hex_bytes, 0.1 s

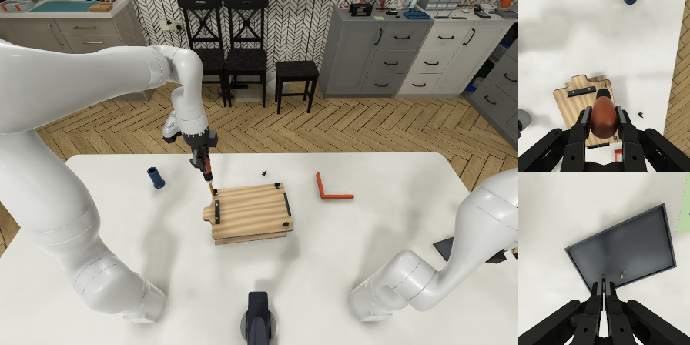R 681 775 280, 0 100 0, 99 0 -12, 2. L -172 551 496, 1 100 1, 8 -1 100, 34. Camera 1581, 0 77 63, 100 0 0

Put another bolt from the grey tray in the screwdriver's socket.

800800800800800800FFF800800800800800800FF1
